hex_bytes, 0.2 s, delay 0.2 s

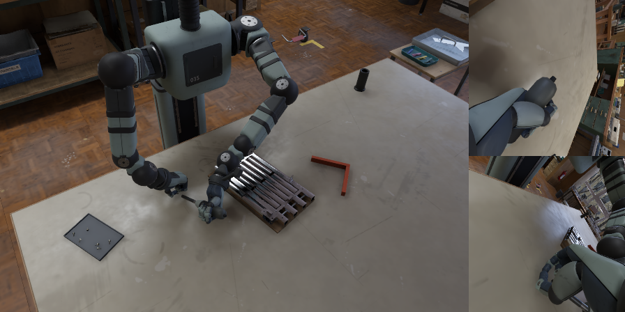R -175 933 748, 5 100 -4, 68 0 73, 0, tips 15 33 90, 16 43 91, 5 37 54, -9 36 48. L -91 870 608, -62 -21 -76, -21 -88 42, 0, tips 31 -54 86, 16 -28 62, 5 -27 61, -7 -24 57. Base. Camera 939, 1 71 70, 100 -1 0

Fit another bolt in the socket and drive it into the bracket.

8088087FF7F78027F8FF6800800800800800800800800800800800800800800800800800800FFF800800800800800800800800800800800800800800800
